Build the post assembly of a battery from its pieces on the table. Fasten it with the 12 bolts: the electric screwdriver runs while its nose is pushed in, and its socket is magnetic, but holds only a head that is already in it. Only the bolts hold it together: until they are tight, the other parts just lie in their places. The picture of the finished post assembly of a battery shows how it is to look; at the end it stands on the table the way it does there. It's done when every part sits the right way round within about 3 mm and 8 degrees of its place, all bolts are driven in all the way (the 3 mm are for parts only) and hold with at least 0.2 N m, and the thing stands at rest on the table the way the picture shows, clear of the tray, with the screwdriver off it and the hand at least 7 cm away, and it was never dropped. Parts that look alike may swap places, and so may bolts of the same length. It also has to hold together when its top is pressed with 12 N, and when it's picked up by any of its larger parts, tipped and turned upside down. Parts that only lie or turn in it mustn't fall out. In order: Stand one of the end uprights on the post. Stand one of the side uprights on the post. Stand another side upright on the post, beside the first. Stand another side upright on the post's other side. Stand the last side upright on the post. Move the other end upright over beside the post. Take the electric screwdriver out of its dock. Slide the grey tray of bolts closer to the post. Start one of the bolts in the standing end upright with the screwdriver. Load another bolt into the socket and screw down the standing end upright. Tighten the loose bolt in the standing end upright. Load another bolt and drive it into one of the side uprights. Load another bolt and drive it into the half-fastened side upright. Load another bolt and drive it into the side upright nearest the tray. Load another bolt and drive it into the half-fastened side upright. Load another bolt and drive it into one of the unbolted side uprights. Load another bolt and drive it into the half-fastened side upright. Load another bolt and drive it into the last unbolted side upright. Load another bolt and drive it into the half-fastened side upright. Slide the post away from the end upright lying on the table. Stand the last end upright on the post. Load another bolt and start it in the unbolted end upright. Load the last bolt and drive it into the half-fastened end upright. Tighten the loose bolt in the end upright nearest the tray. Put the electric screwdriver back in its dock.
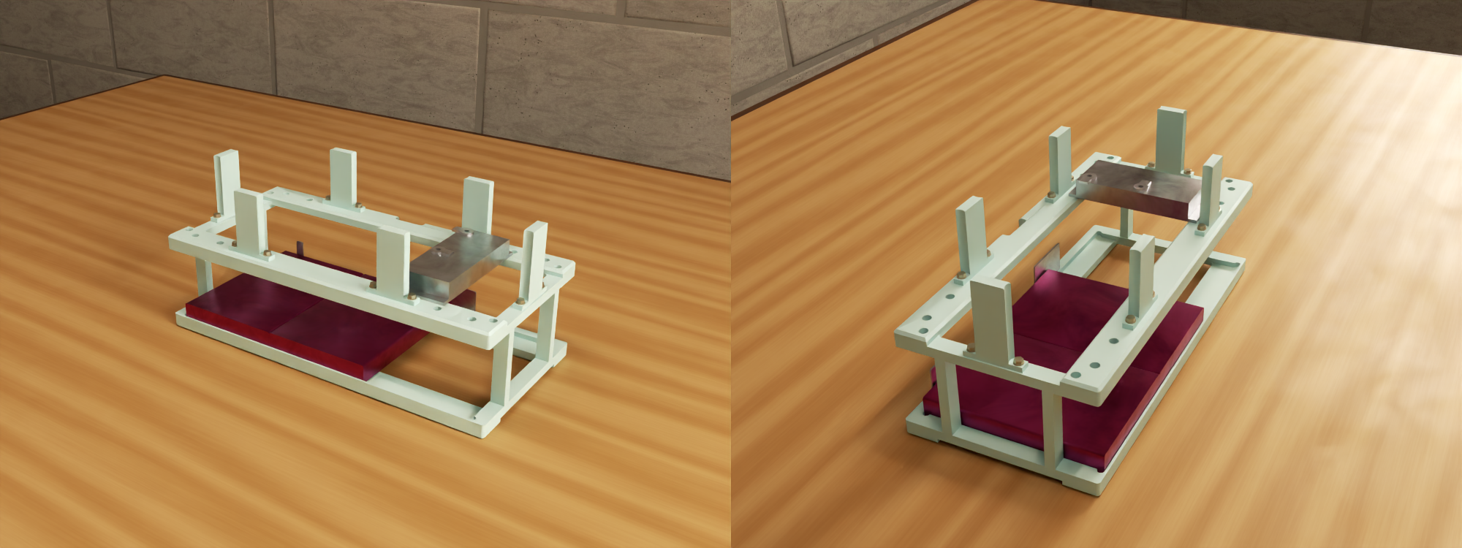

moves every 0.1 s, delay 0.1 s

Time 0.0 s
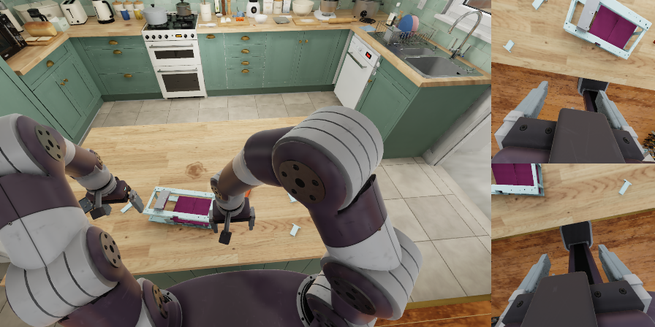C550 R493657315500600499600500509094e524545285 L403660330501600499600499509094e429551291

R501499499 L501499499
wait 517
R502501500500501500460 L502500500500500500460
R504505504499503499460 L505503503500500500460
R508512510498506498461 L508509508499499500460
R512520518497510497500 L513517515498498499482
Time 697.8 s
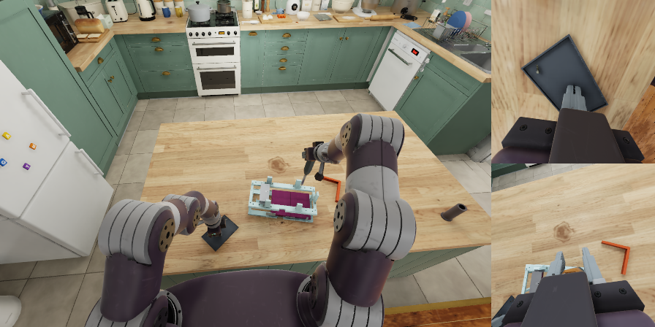C550 R569671403493577564600502508035e562573322 L470739341507600500511499401002e461621307

R497501499
R498501498
R498501498
R499500498
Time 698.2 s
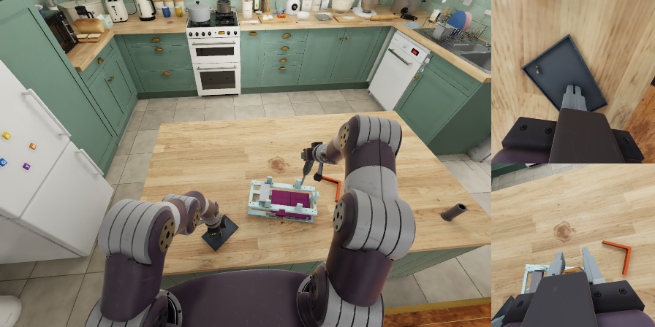C550 R568672403493577564600502508035e561574322 L470739341507600500511499401002e461621306

R499500498
R499500498
hold
R499499498
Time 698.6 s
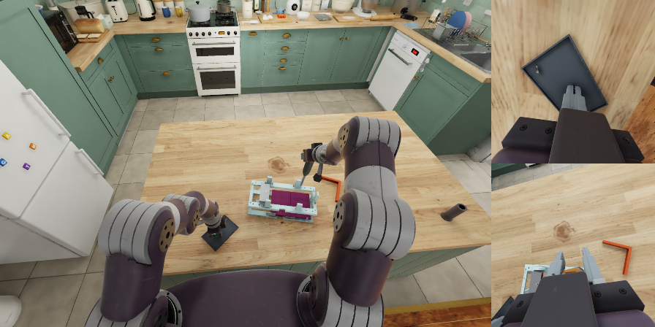C550 R568673403493577564600502508035e561574323 L470739341507600500511499401002e461621307

R499500498
hold
R498500498
R498500498
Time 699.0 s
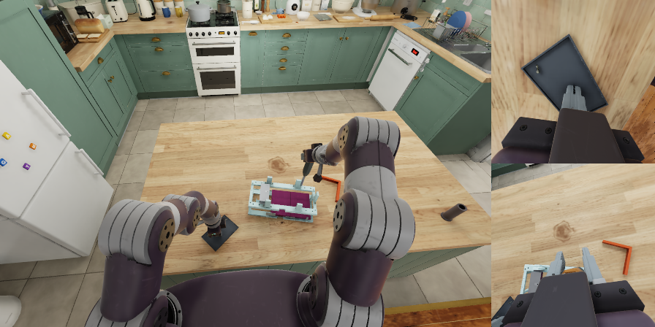C550 R568673403494577564600502508035e561575323 L470739341507600500511499401002e461621307

hold
R499499498
hold
R499500499
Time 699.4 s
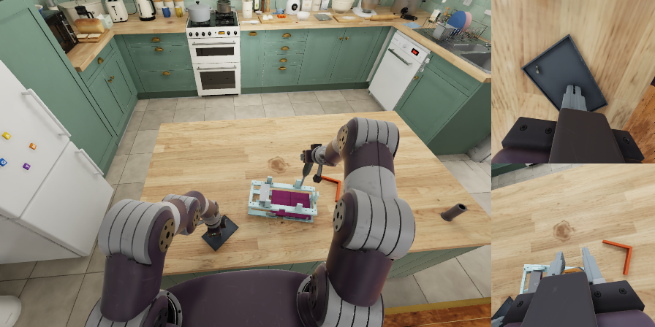C550 R568674403494577564600502508035e561575323 L470739341507600500511499401002e461621307

hold
R499499498
R499500498
hold
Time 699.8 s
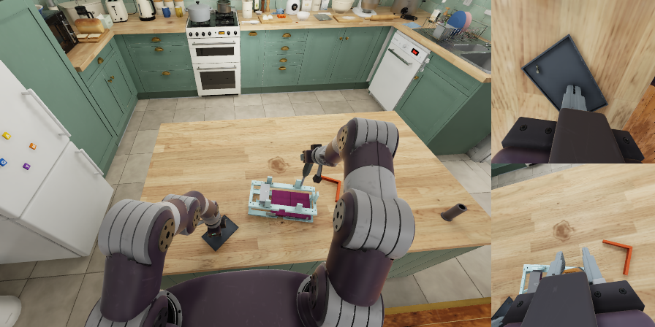C550 R568674403494577564600502508035e561576323 L470739342507600500511499401002e461621307

R499498499 L499499499
hold
hold
R499498498
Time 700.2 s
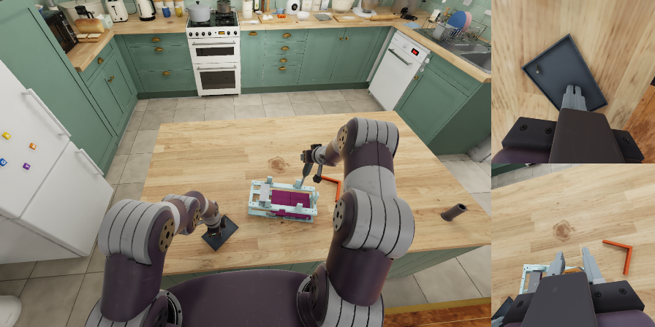C550 R568674403494577564600502508035e562576323 L470739341507600500511499401002e461621306

hold
hold
hold
hold
hold
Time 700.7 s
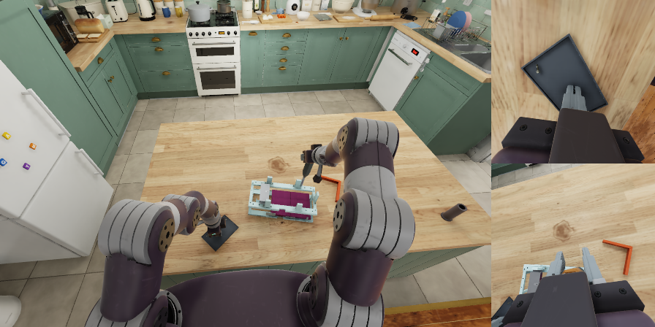C550 R568674403494577564600502508035e562576323 L470739341507600500511499401002e461621306

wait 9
R499500498
R499503498
R499505498
R499505499
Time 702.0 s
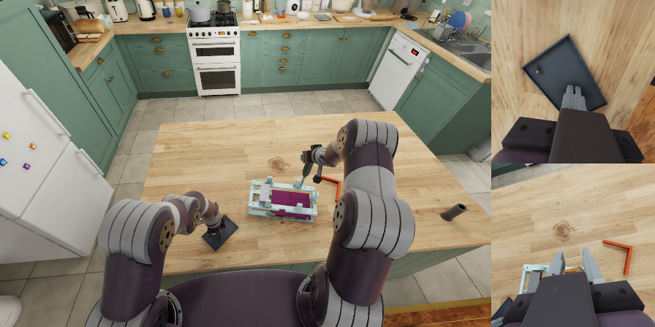C550 R568675403494576564600502508035e562576324 L470739342507600500511499401002e461621307

R499505499
hold
R499504498
hold
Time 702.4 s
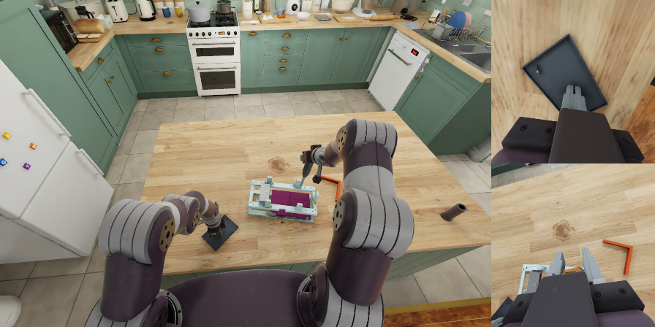C550 R568675403494577564600502508035e562577324 L470739342507600500511499401002e461621307

hold
hold
hold
hold
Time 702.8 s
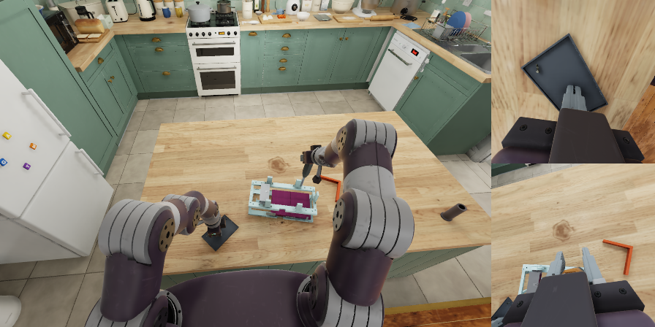C550 R568676403494577564600502508035e562577324 L470739342507600500511499401002e461621307

hold
hold
R499504498
hold
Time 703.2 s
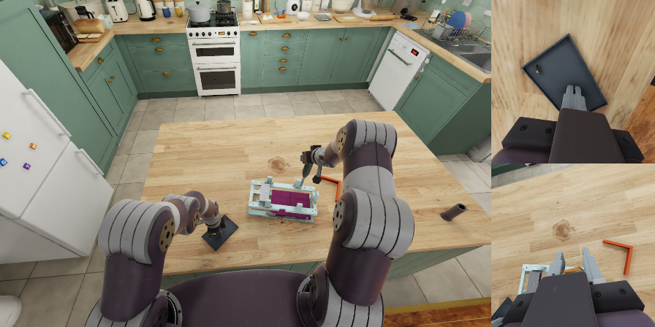C550 R568676403494577564600502508035e562577324 L470739342507600500511499401002e461621307

hold
hold
R500504499
hold
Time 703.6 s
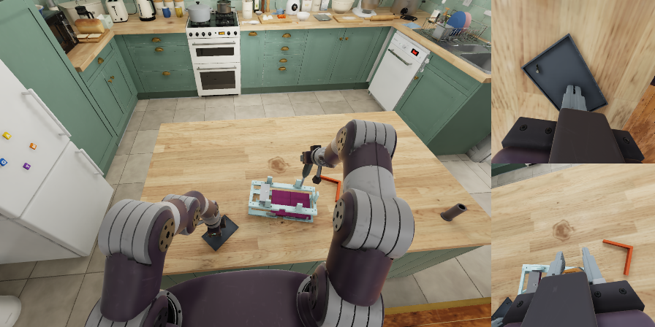C550 R568676403494577564600502508035e562577324 L470739342507600500511499401002e461621307

R499504498
hold
hold
hold
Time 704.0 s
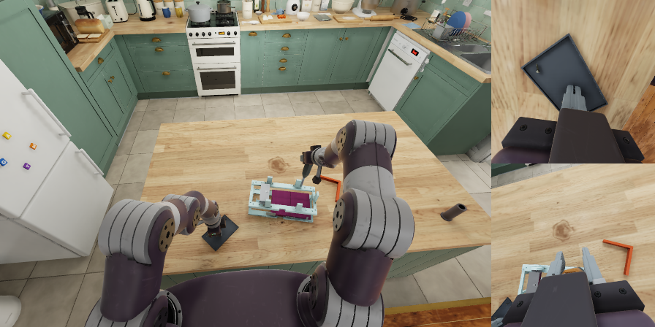C550 R568676403494577564600502508035e562577324 L470739342507600500511499401002e461621307

hold
R500504498
hold
hold
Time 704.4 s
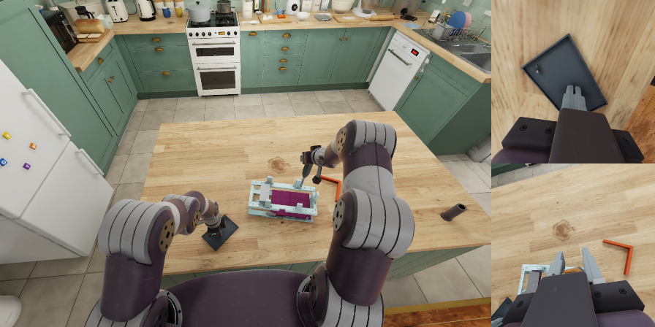C550 R568676403494576564600502508035e562577324 L470739342507600500511499401002e461621307

hold
hold
R499504498
hold
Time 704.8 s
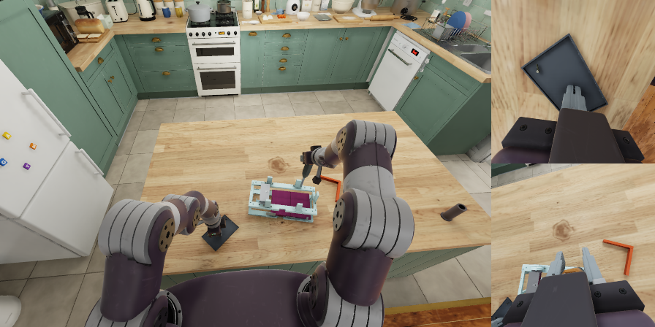C550 R568676403494577564600502508035e562577324 L470739342507600500511499401002e461621307

hold
hold
hold
hold
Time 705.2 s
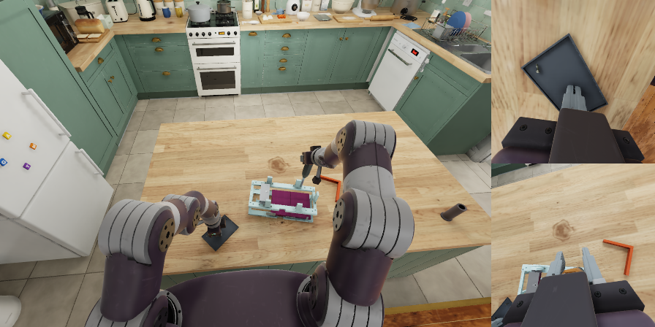C550 R568676403494576564600502508035e562578324 L470739342507600500511499401002e461621307

R500504498
hold
hold
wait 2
Re503497511
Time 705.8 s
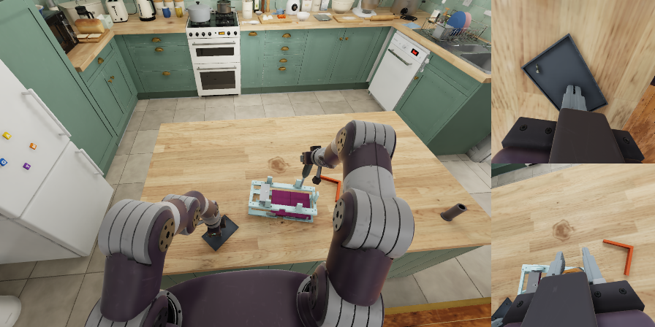C550 R568676403494576564600502508035e562578324 L470739342507600500511499401002e461621307

hold
hold
hold
R499504498
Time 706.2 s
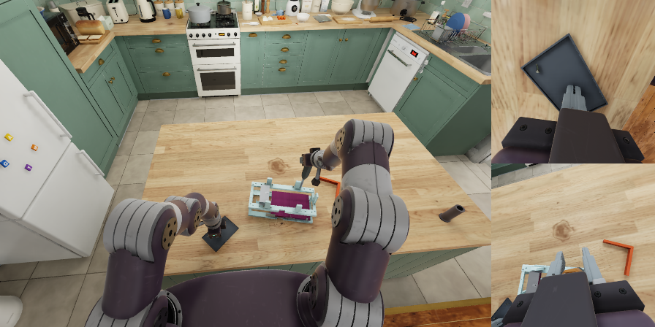C550 R568679403494576564600502508035e562579326 L470741342507600500511499401002e461624307

hold
hold
hold
hold
hold
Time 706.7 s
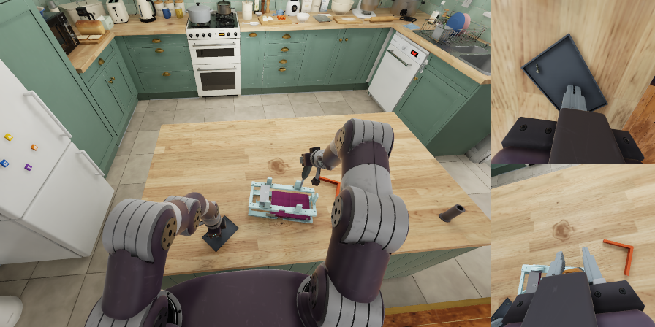C550 R568679403494577564600502508035e562578326 L470741342507600500511499401002e461624307

hold
hold
hold
hold
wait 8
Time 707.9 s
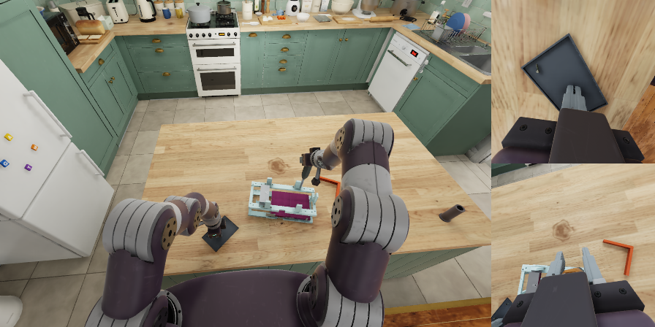C550 R568679403494576564600502508035e562579326 L470741342507600500511499401002e461624307

hold
hold
hold
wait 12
R500499498 L500495500
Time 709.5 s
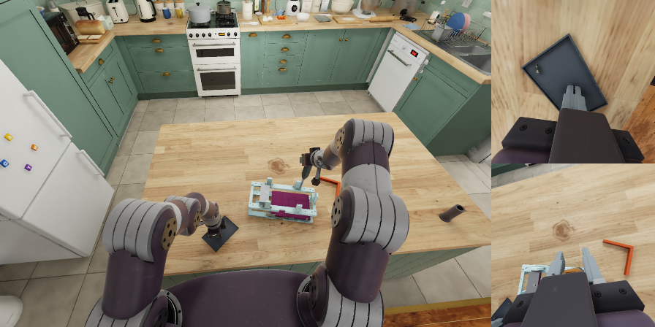C550 R568679403494577564600502508035e562579326 L470741342507600500511499401002e461624307

R500492497 L500489500500498500500
R505481496 L502487500498489498500
R511466494500499500500 L505488499496476496500
R507463481500494498500 L506491499494466495500
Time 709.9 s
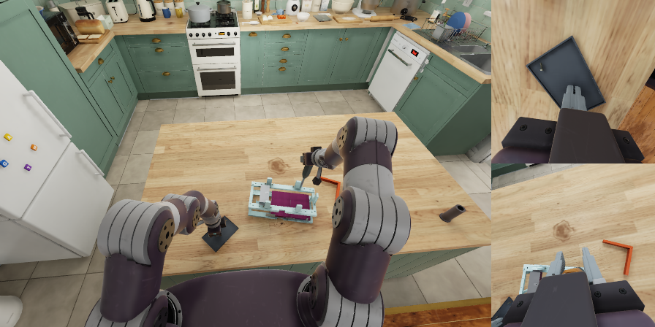C550 R569675402493576564600502508035e563575324 L471738341508600499518498402002e461620306

R497467467502488496500 L507496501492461494500
R488473458503486495500 L507499500491460493500
R484477455503486496500 L507499501491460493500
R482480455503488498500 L508499502490460493500
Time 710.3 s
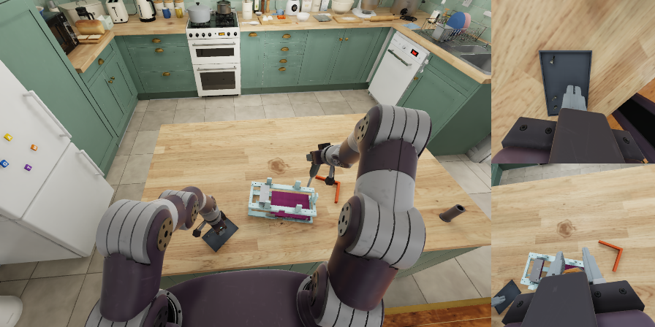C550 R569662391488575565598497521035e563562314 L474736342517598495567485427002e459620309

R482482454503490499500 L508499502489460493500
R478484455503491500500 L508499501488461493500
R473486458503493502500 L508498501488461493500
R466490461502493504500 L508498502487461493500
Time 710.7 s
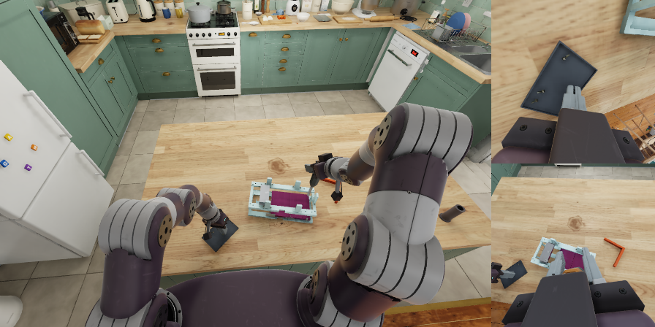C550 R562654372480572567593493535035e561553300 L478736343530595493593469481002e457621312

R460495464501493506500 L507499501486462492500
R459498468500494507500 L507499502485463492500
R461499471499495508500 L508498503484463492500
R465500474498496508500 L508498503483463492500
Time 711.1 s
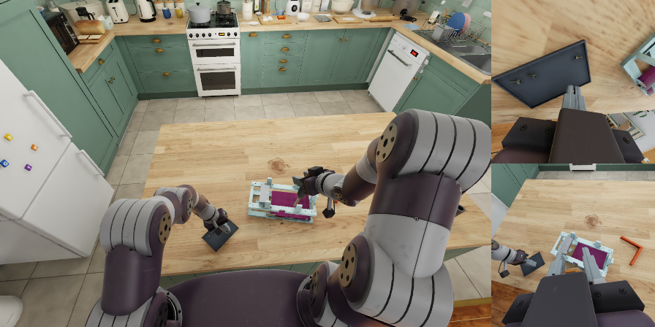C550 R547652357469568566591499542035e556549291 L482735345544590495582462542002e455623314

R470502478498498508500 L508498502482464492500
R476508487497500507500 L508498502482465492500e495507500
R482514496496501507500 L508498502481465491500
R487518502495502507500 L507498504481467491500
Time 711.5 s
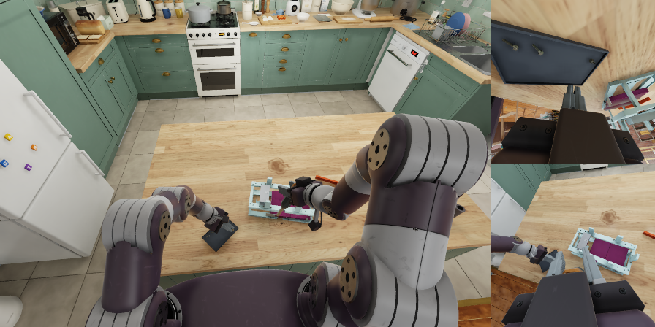C550 R534653349461566564589511544035e553549290 L486734346556583499542473587002e453625315

R490520505494502507500 L507498503482470492500
R490521505494503507500 L505499502486477494500
R491521505495504507500 L503499500491485496500
R491521505495505507500 L501499499496492497500
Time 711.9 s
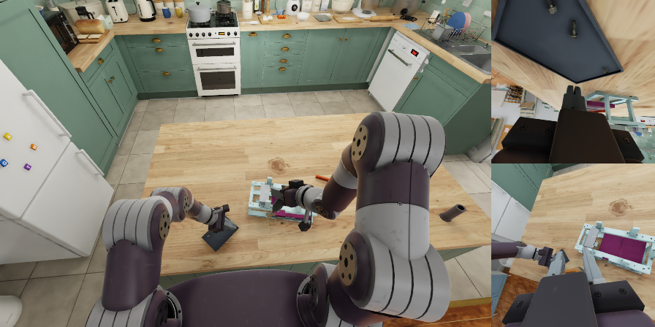C550 R529662351456567560589523540035e553556301 L489733348564576504498496600002e451626316

R491521505495506507500
R490521505495506507500 L500499499
R490521506495506508500
R491520506495506508500
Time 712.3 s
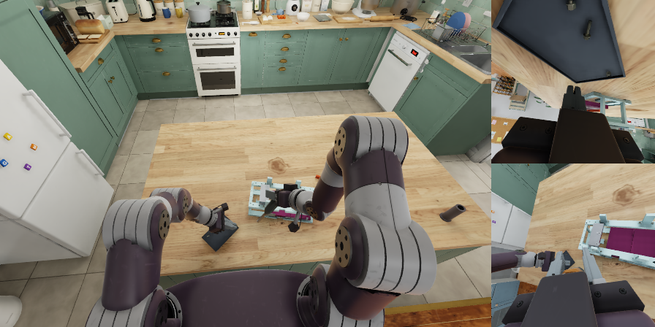C550 R525671355454566559589535530035e552565311 L489733348566575506490500600002e451627316

R491519505495507507500
R491519505495507507500
R491519505495507508500
R490520505495507507500
